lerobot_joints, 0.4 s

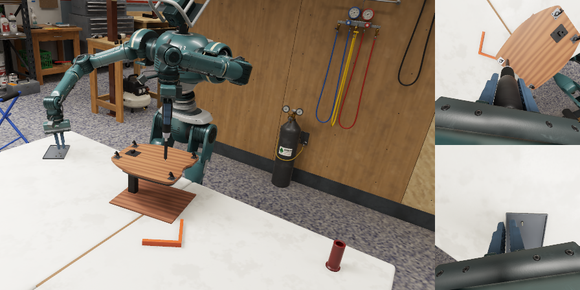R joints 59 50 -84 73 -96 64 -34, 490 -332 64, -1 14 -99, 81 -58 -9, 10. L joints 99 46 -84 72 -88 103 -25, 547 332 400, 0 0 -100, -78 -63 0, 35. Torso joints 487. Base. Camera 1405 1003 808, -80 -44 -41, -52 85 10
{"right_j1.pos": 58.7, "right_j2.pos": 50.3, "right_j3.pos": -84.0, "right_j4.pos": 72.5, "right_j5.pos": -96.1, "right_j6.pos": 64.4, "right_j7.pos": -33.7, "right_grip.pos": 9, "left_j1.pos": 98.8, "left_j2.pos": 46.5, "left_j3.pos": -84.5, "left_j4.pos": 71.8, "left_j5.pos": -87.9, "left_j6.pos": 103.0, "left_j7.pos": -25.4, "left_grip.pos": 31, "t1.pos": 487.0, "forward.pos": 0.0, "left.pos": 0.0, "turn_left.pos": 0.0}

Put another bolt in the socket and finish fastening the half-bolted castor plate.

{"right_j1.pos": 58.7, "right_j2.pos": 49.2, "right_j3.pos": -86.3, "right_j4.pos": 68.7, "right_j5.pos": -102.1, "right_j6.pos": 64.1, "right_j7.pos": -28.6, "right_grip.pos": 9, "left_j1.pos": 96.5, "left_j2.pos": 48.6, "left_j3.pos": -85.2, "left_j4.pos": 67.2, "left_j5.pos": -90.0, "left_j6.pos": 100.2, "left_j7.pos": -32.5, "left_grip.pos": 19, "t1.pos": 487.1, "forward.pos": 0.1, "left.pos": 0.0, "turn_left.pos": 0.0}
